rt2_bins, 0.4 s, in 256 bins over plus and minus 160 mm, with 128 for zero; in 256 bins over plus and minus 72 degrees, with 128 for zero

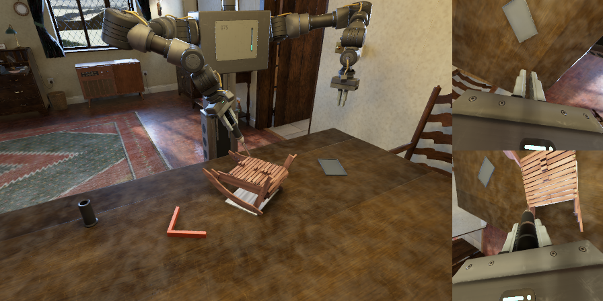R 451 -171 285, 6 47 -88, 51 -77 -37, 30. L 431 403 282, 0 0 -100, -92 -40 0, 9. Base. Camera 1287 -553 657, -81 34 -47, 40 92 -2

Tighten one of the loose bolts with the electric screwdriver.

0 141 121 150 118 129 128 255 128 128 128 128 128 128 233 128 128 128
